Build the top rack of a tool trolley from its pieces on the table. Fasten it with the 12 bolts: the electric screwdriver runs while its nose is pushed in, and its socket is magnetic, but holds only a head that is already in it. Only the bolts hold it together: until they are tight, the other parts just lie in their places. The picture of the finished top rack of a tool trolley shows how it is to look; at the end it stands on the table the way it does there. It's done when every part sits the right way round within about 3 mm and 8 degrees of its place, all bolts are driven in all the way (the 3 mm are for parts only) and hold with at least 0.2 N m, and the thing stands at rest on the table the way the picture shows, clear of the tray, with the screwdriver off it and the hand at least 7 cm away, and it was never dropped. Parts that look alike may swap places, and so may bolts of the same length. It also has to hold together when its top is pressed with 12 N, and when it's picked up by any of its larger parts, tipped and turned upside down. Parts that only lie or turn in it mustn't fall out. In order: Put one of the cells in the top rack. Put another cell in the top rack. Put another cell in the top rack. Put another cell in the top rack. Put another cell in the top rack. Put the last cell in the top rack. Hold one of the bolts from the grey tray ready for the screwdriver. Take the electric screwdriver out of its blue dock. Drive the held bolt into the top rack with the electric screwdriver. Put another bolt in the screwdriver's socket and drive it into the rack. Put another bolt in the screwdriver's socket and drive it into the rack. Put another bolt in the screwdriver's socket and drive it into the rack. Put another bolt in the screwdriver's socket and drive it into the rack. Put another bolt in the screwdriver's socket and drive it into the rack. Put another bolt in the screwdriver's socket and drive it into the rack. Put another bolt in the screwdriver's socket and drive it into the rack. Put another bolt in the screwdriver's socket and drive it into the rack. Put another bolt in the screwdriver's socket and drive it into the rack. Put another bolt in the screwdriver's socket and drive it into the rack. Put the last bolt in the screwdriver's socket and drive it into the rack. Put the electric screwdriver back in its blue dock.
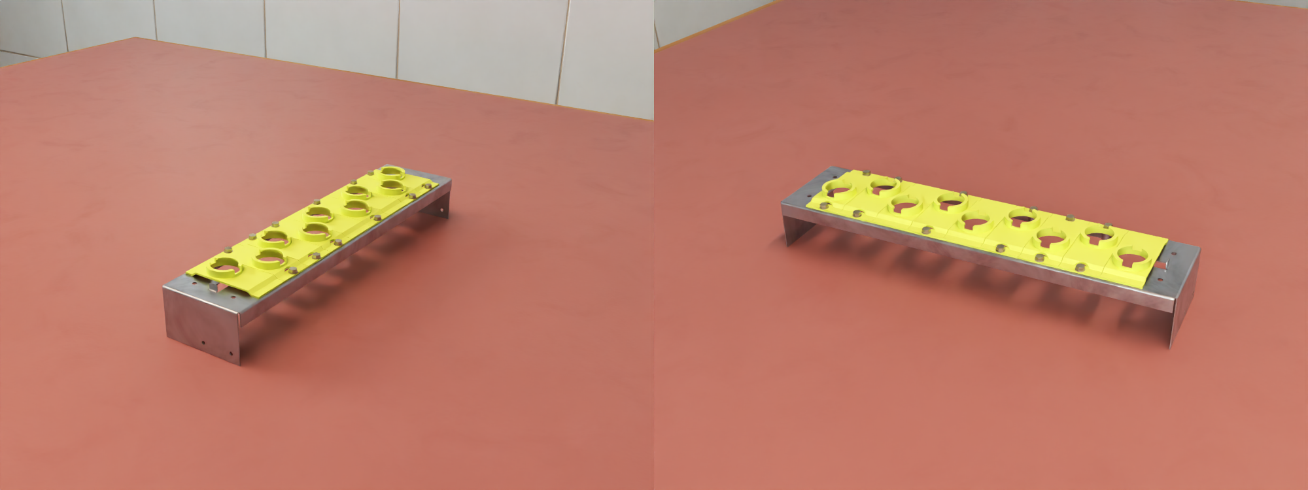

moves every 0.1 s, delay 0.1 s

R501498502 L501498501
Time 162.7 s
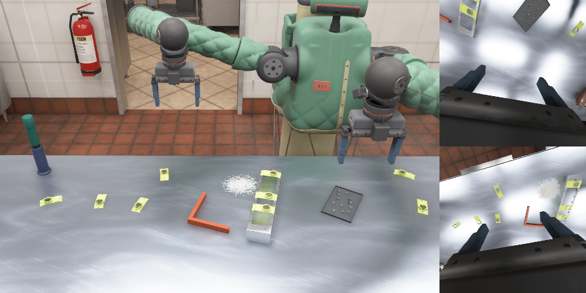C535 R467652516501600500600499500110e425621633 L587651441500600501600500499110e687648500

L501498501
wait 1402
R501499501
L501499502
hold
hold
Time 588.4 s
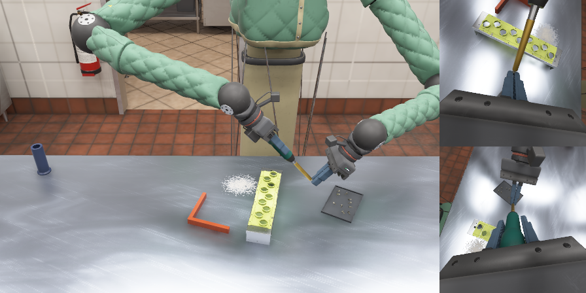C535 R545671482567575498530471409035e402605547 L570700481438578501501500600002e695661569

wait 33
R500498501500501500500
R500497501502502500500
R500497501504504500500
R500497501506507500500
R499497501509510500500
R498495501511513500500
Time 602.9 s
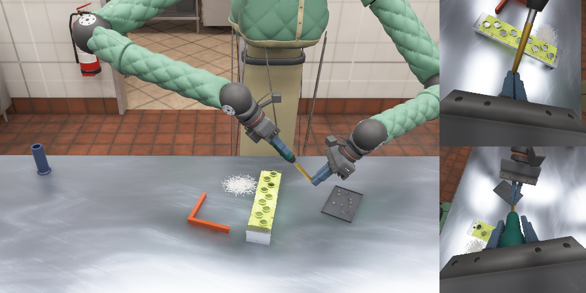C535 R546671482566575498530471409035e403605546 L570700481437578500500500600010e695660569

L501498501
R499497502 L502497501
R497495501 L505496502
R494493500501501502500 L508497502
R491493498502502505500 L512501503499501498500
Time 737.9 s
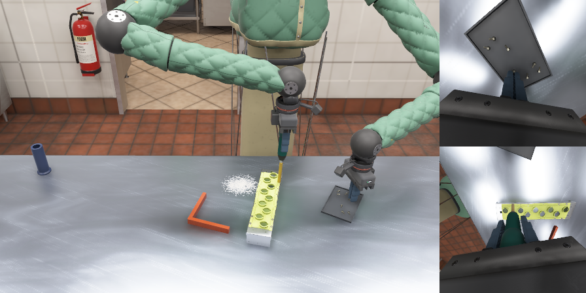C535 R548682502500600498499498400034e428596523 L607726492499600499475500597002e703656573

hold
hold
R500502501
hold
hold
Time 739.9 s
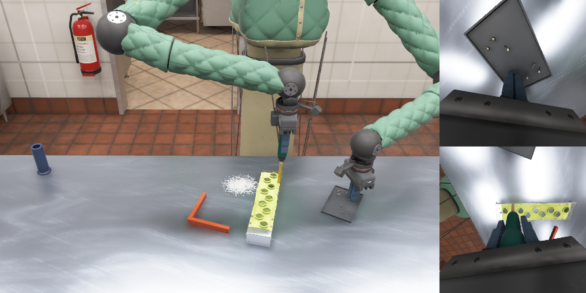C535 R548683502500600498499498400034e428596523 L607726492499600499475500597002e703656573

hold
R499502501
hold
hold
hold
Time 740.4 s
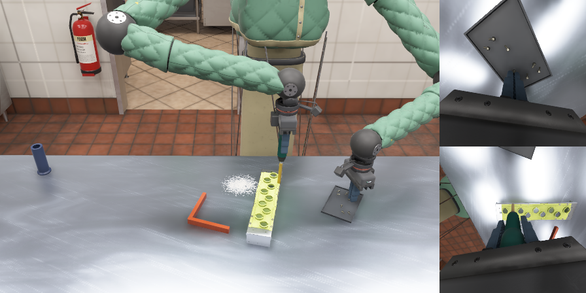C535 R548683502501600499500499400034e427596523 L607726492499600499475500597002e703656573

hold
hold
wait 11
L500498501
R500501501 L500496501
R500500503498500500500 L498492501
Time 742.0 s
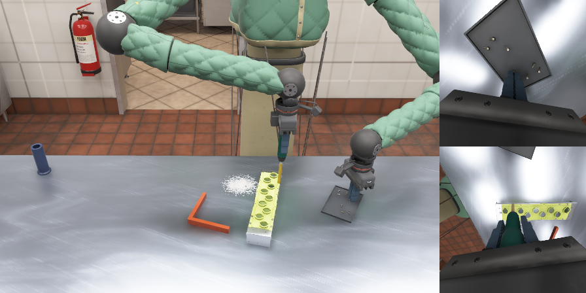C535 R548683502501600498499498400034e427596523 L607726492499600499475500597002e704656573

R501499505496500501500 L496487500500500501500
R502499509494501501500 L490482498500502505500
R503500512491501502500 L483477495500504509500e498497492
R503502515489500502500 L473474493500506514500
R503502516488500503500e510503495 L464473491499507518500
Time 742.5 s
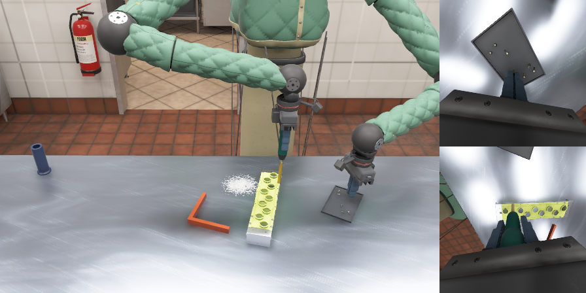C535 R549683506497599487499487401034e429597522 L602718490490600499479498598002e704655571

R503503517487500503500 L457474490499508521500
R503503517487500503500 L454474489498508523500
R503504517488500502500 L455476490497508523500
R503503516490500502500 L458477490496507521500
R503502514492500501500 L464480491496506518500e484510494
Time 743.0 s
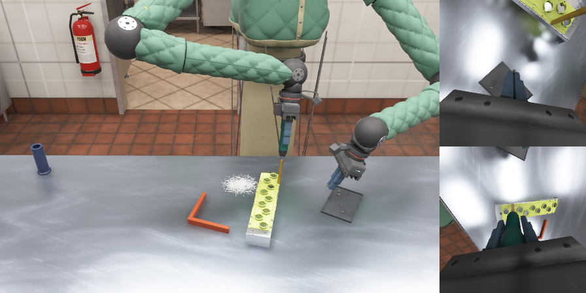C535 R550684512492594466500466406034e434599520 L583707485458591501492496600002e699658570

R503499512494500501500 L470483492497504515500
R501494507497500500500 L480488495498503510500
R498489502499500498500 L489493498499502506500
R495483497502501494500 L495496500499501503500
R494479493504502490500
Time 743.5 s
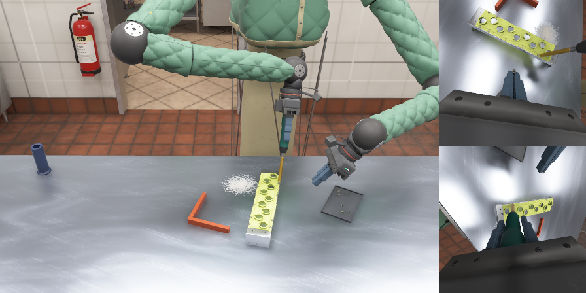C535 R551683516492590458500458409034e434601520 L570700481438578501501500600002e694662570

R493478487506504486500e464486518
R492478481508505483500 L499499501
R491480476509505481500
R490483474510505481500
R490486473510506480500
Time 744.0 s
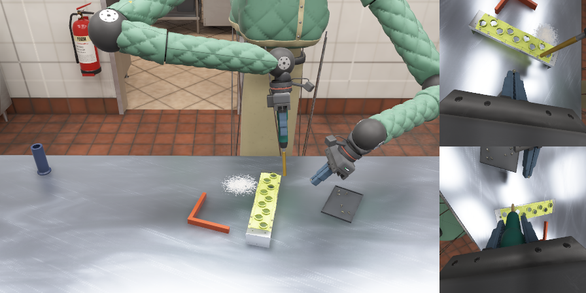C535 R548673507515594470483473405034e415595532 L569700481438578500501500600002e694662570

R491487474510506481500
R492490474510505481500
R494491474511505481500e482500518
R495494474512505481500
R495495474512505482500
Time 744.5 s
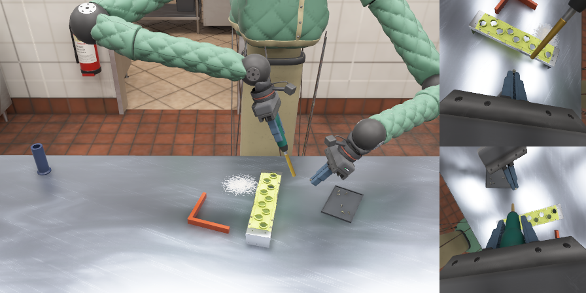C535 R544669494544589486470500405034e402595543 L569700481438578500501500600002e694662570

R495497476511505484500
R496497478510504486500
R497498484508503489500
R499498490505502493500
R499498496503501496500
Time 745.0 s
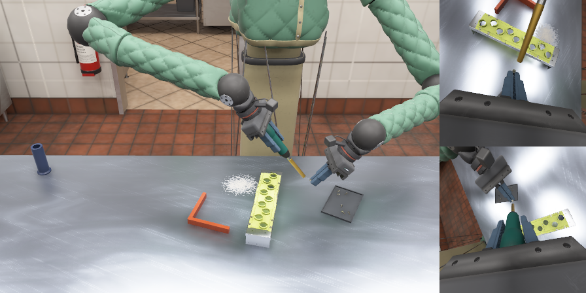C535 R541668482564577497466525409034e400600547 L569700481438578501501500600002e694662570

R501498500
hold
hold
hold
hold
hold
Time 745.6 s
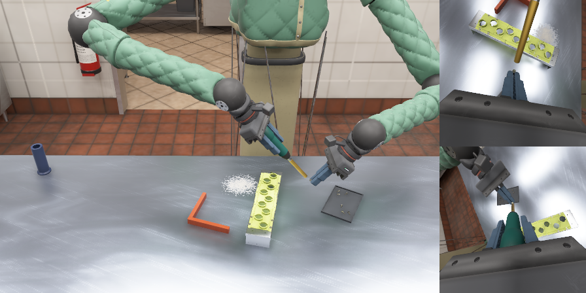C535 R541668482565576498466527410034e400601548 L569700481438578500501500600002e694662570

hold
hold
hold
hold
hold
hold
hold
hold
hold
hold
hold
hold
hold
hold
R500498501
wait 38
R503500502
R506501502
R508503501
R508503501
R506504501 L501498501
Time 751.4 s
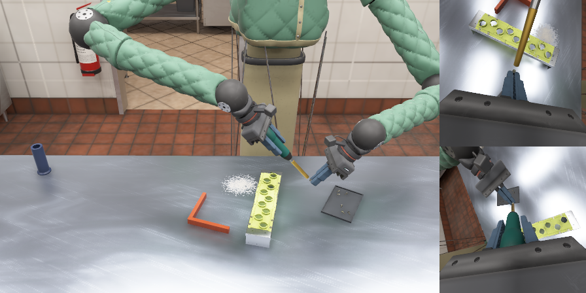C535 R544670482565576498466527410034e402602546 L569700481438578500501500600002e694662570

R505503501
R505502501
R506502502
R506503502
hold
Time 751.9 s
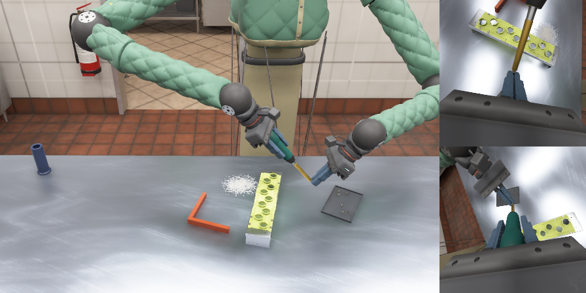C535 R545672482565576498466527410034e403603545 L570700481438579501501500600002e694662570

R503501501
R503502501
R502500501499500500500e505500494
R500498502498498500500
R500497502491490500500
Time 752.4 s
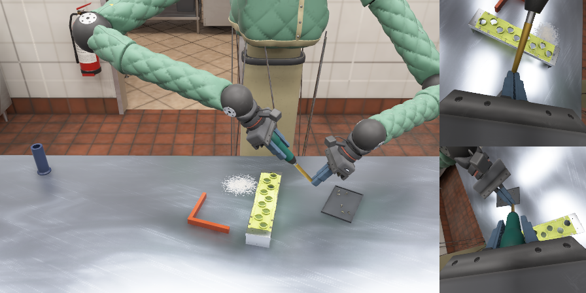C535 R546672482565576498467527409034e403603545 L570700481439579501501500600002e694662570

R501498502482480500500
R501499503475472500500
R501499503471467500500
R501498502471468501500
R501498502475472501500e504503497
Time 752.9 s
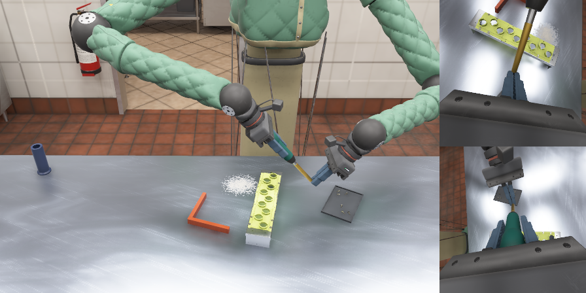C535 R546672482566575498508490401034e403604546 L570700481438579500501500600002e694662570

R500498502483481500500
R499497502492491500500
hold
hold
hold
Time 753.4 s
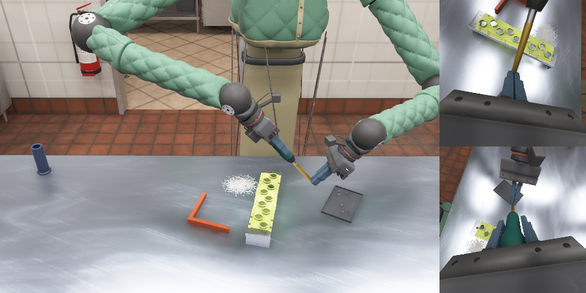C535 R545671482566575498530472409034e402604546 L569700481438578500501500600001e694662570

hold
hold
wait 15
L500499501500500500515
L500499501500500500508
hold
